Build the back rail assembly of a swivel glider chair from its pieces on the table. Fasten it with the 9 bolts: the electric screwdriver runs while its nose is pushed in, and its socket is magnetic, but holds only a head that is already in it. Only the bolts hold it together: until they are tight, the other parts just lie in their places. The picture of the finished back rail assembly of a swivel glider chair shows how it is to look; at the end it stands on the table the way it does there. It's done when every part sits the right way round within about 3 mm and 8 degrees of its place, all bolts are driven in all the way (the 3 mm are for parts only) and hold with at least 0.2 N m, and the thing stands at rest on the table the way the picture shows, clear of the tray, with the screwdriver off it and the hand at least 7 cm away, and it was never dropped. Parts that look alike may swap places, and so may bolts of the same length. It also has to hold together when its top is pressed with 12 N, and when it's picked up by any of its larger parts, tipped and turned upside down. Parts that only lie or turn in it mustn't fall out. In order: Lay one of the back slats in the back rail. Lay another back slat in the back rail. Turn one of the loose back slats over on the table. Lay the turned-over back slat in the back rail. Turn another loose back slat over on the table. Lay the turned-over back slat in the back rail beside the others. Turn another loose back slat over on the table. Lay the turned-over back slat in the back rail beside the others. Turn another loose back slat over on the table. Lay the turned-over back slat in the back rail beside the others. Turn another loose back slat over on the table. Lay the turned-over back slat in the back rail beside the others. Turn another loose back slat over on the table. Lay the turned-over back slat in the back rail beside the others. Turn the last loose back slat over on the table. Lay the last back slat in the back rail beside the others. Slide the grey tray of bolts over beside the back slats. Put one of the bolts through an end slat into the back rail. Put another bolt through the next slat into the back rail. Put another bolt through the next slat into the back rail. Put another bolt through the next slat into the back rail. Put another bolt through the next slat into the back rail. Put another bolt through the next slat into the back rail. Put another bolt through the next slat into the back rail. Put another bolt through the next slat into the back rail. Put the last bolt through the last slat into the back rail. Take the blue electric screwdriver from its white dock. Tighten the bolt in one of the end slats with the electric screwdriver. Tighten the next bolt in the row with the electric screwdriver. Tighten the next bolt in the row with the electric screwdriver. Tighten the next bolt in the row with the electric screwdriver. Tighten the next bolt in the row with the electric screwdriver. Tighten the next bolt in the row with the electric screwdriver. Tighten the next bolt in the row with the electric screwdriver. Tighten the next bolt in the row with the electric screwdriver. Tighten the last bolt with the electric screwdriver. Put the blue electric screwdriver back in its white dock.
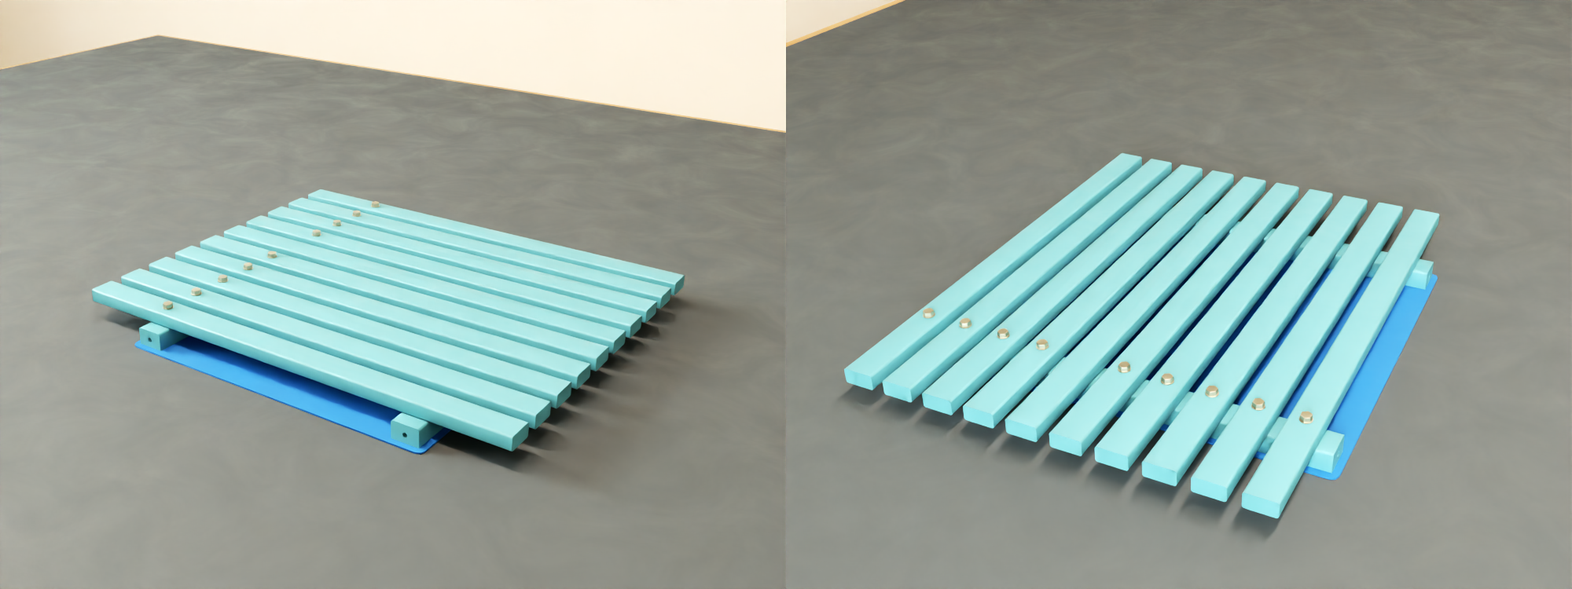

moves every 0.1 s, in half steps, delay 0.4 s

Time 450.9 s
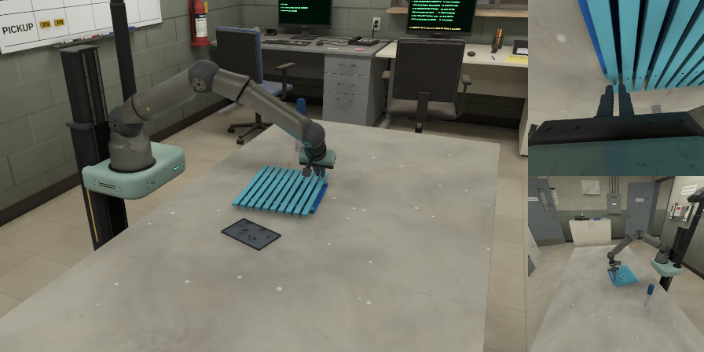C525 R547671614520582553407500536008e457582597

R458500444473522518500
R458502444473522518500e497478538
R455502444476520518500
R453500445476520518500
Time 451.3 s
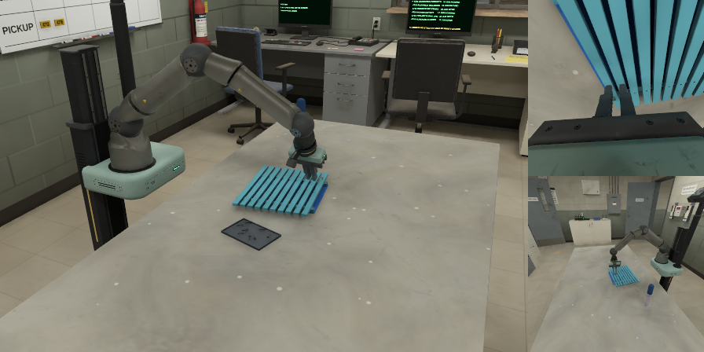C525 R538669601519593533414499551011e452571602

R453500445476522521500
R455500448477522523500
R454500446480522523500
R451500446480522523500
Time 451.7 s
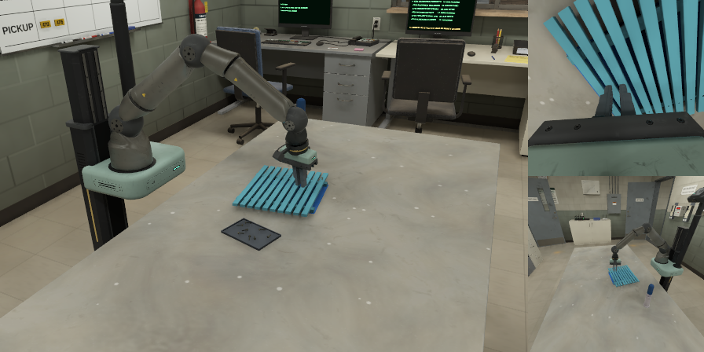C525 R528670589509599512424499565011e450566610

R451500446481522525500
R453502448482522527500e523524513
R453502448484522526500
R451500449484520526500
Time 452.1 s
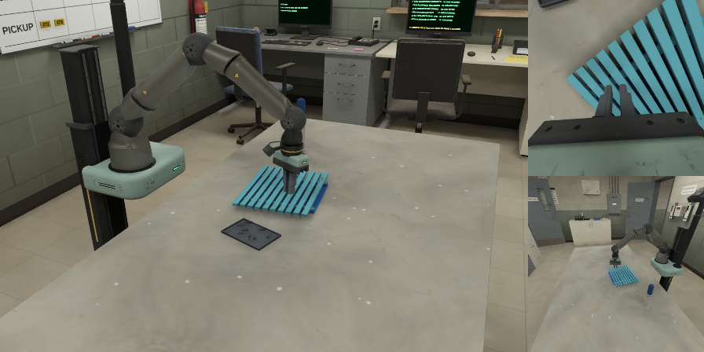C525 R517670576493600495436499577011e452565615

R451500446485520527500
R451504449486522529500
R451506449487522528500
R450508451490522528500
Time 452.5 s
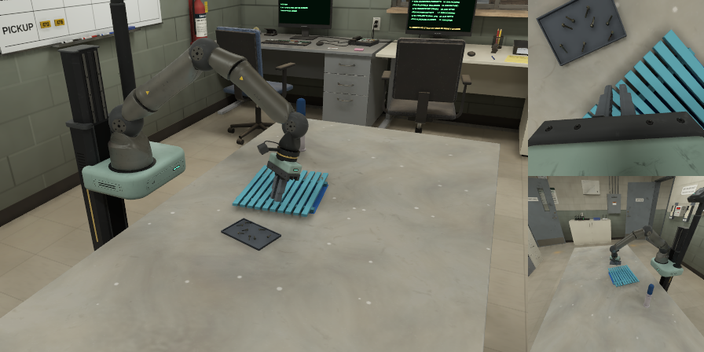C525 R507670564472595485451499587011e456570617

R453512452490522528500
R454514454492520527500
R460518462494516523500
R473528475497510517500
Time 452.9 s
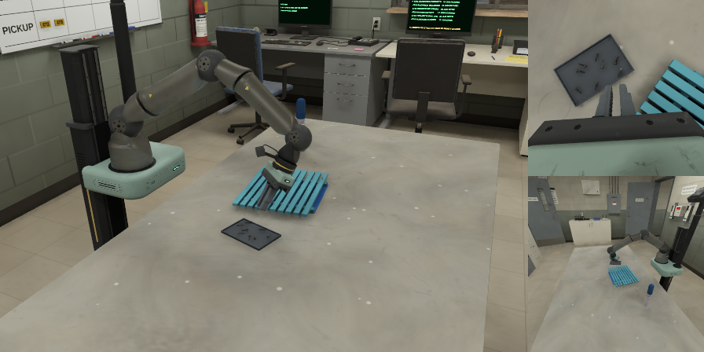C525 R495670553450585483466500594011e461578614

R487530487498506508500
R495518496
hold
hold
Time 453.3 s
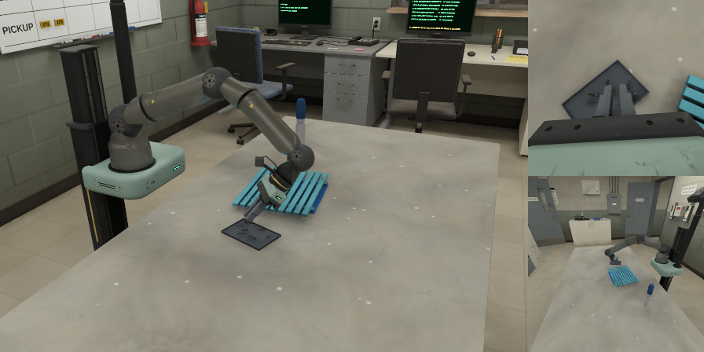C525 R486674544433573487480500598011e466590607

hold
hold
hold
hold
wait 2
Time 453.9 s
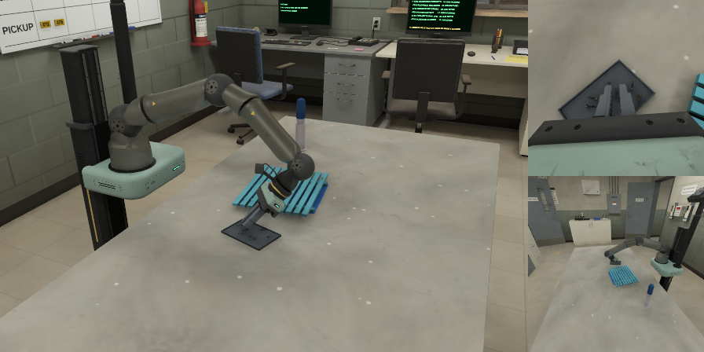C525 R485677543431571488482500598011e467594605

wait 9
R500504500
R500510500
R500514500
R500514500
R500510500
R500506500e506510506
R500504500
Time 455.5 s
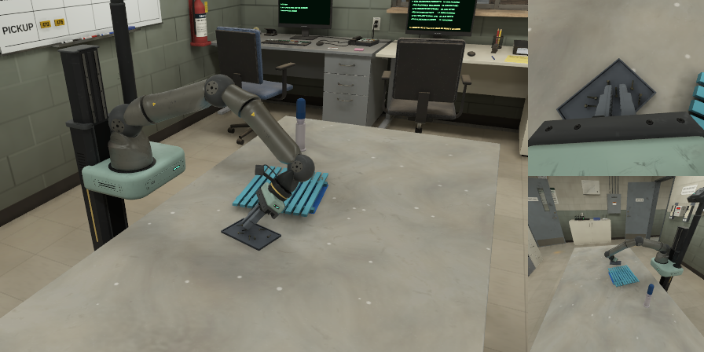C525 R485679543431571488482500598011e467595605

hold
hold
hold
hold
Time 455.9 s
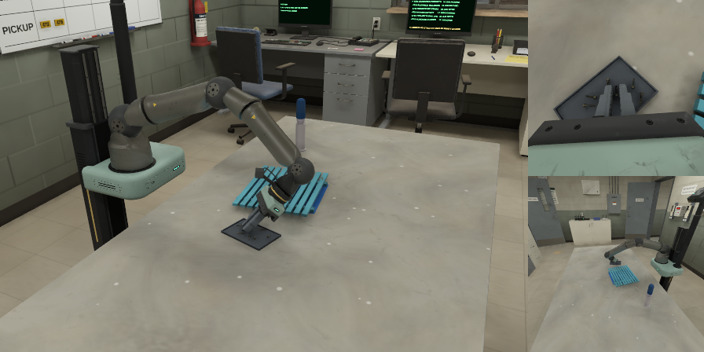C525 R485681543431571488482500598011e468597605

hold
R500502500
R500500500
R500500500500500500489
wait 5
